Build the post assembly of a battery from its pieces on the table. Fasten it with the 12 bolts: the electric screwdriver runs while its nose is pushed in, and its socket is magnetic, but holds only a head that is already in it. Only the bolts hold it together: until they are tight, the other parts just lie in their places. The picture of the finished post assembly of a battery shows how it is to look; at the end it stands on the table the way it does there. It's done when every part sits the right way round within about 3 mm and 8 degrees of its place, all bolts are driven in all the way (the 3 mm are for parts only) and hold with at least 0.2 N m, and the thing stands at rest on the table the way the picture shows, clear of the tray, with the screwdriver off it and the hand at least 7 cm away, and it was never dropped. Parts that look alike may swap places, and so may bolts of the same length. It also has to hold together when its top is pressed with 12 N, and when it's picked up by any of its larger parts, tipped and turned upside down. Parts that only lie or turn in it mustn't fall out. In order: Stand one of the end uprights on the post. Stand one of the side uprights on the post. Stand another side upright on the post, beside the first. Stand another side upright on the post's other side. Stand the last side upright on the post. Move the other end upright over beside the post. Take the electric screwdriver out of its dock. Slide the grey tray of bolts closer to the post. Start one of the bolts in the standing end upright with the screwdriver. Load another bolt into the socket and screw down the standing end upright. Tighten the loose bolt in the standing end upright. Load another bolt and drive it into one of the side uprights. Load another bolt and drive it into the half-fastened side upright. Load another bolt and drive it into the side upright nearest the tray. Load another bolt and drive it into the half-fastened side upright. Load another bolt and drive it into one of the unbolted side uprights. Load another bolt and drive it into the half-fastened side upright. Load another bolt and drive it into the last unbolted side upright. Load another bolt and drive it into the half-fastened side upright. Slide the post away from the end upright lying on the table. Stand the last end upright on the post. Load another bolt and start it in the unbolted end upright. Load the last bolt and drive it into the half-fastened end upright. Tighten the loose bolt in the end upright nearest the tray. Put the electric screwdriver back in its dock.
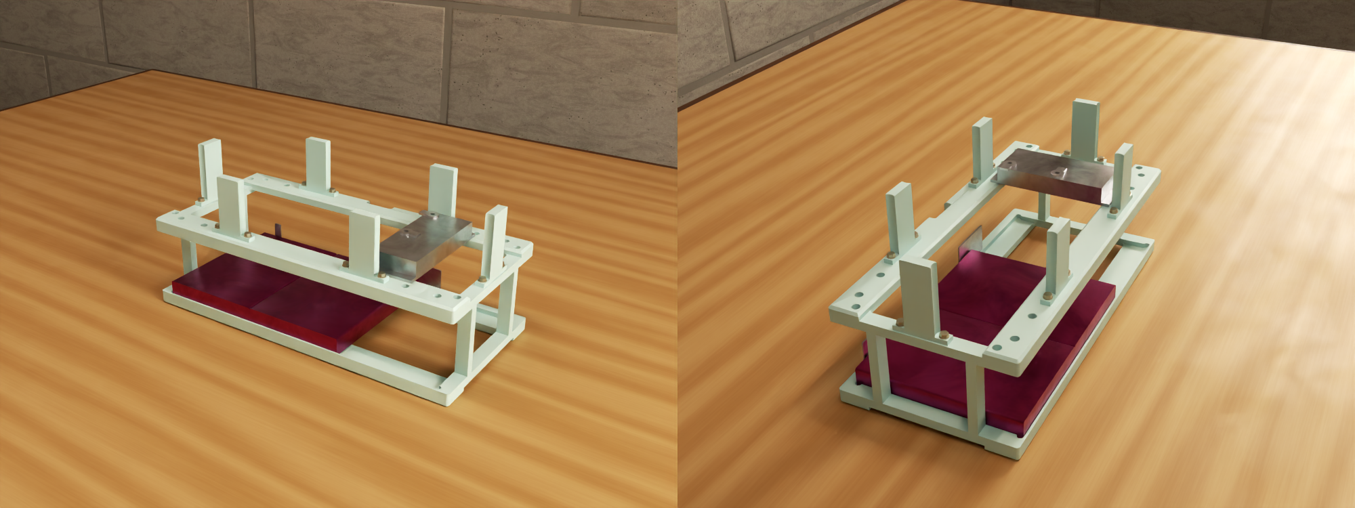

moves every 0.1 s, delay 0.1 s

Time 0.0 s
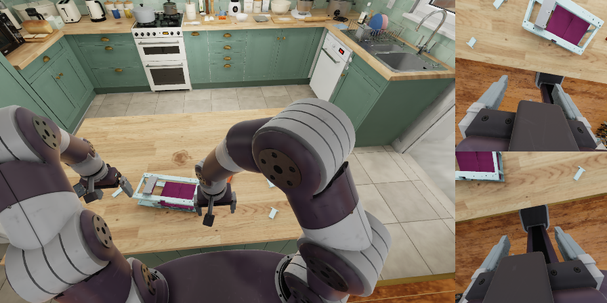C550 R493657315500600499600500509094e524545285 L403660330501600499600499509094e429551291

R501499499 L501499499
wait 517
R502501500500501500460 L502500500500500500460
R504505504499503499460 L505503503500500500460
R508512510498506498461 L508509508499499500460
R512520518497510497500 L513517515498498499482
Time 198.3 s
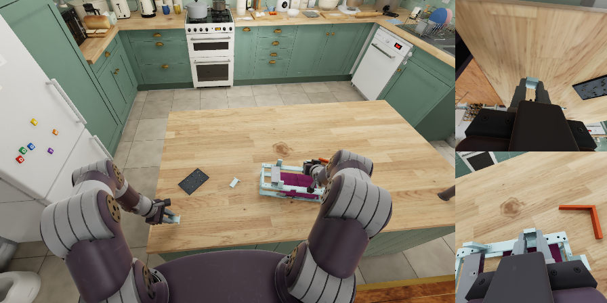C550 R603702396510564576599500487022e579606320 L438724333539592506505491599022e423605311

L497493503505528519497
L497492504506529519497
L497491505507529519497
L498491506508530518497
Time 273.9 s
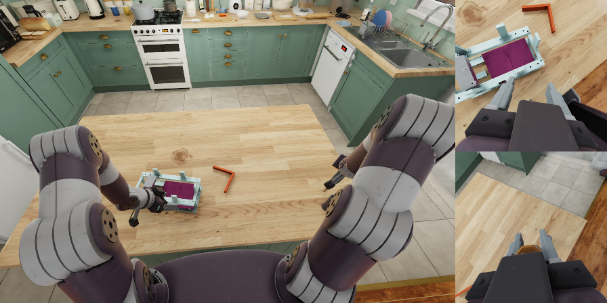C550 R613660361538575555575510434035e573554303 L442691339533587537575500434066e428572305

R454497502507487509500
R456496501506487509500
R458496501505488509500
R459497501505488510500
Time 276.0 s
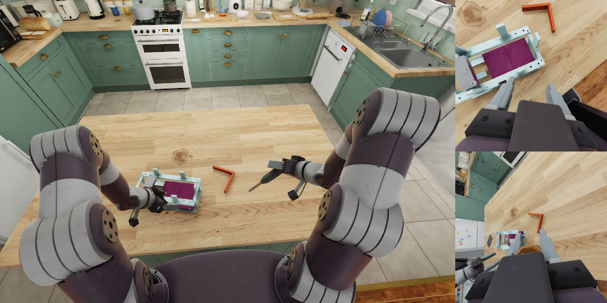C550 R546657361452563561582556507035e567554307 L442691339532587537575500434066e428572305

B500510500
B500519500
B500528500
B500537500
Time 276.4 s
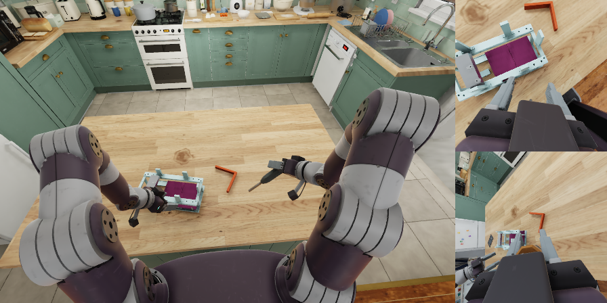C550 R545657361452563561582556507035e565554307 L441691339532587537575500434066e426572305

B500544500
B500550500
B500556500
B500561500
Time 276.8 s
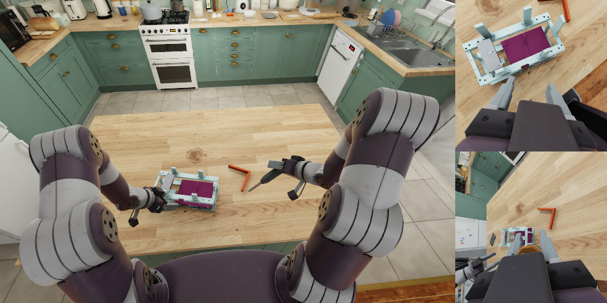C550 R546657361452563561582556507035e569554307 L441691339532587537575500434066e431572305

B500565500
B500568500
B500569501
B500570501
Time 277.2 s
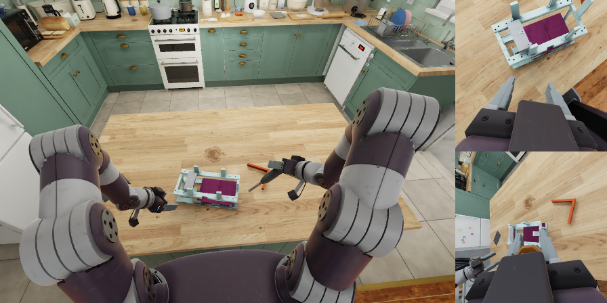C550 R546657361452563561582556507035e570554308 L442691339532587537575500434066e432572305

B500570500
B500568500
B500565500
B500561500
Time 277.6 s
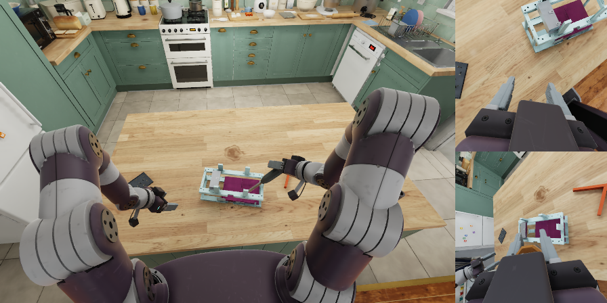C550 R546657361452563561583556507035e571554308 L442691339533587537575500434066e432572306

B500556500
B500550500
B500543500
B500536500
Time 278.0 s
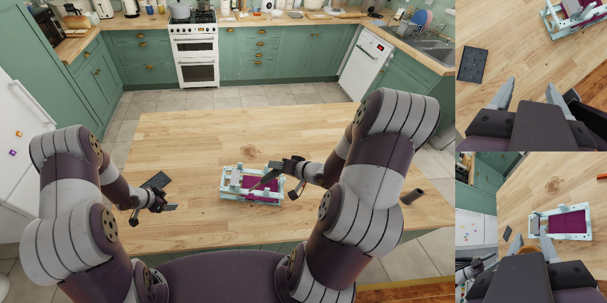C550 R547657361452563561583556507035e570554308 L442691339533587537575500434066e432572305

B500528500
B500520500
B500511500
hold
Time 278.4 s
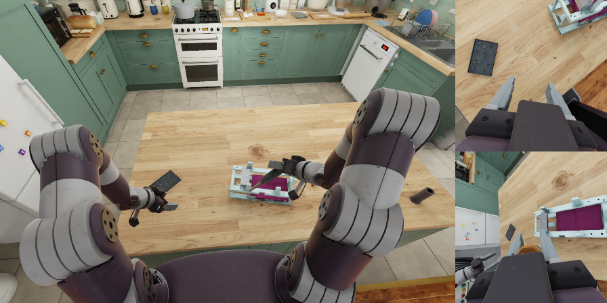C550 R547657361452563561583556507035e568554307 L443691339533587537575500434066e430572305

hold
hold
hold
hold
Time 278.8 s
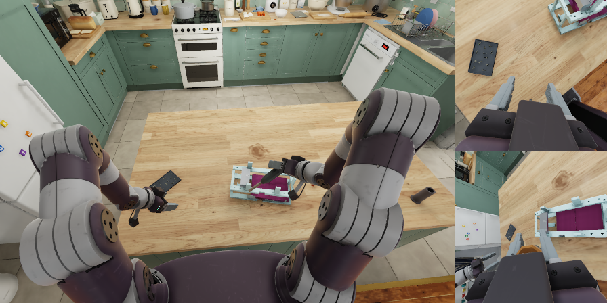C550 R546657361452563561582556507035e566554307 L441691339532587537575500434066e428572305

hold
hold
hold
hold
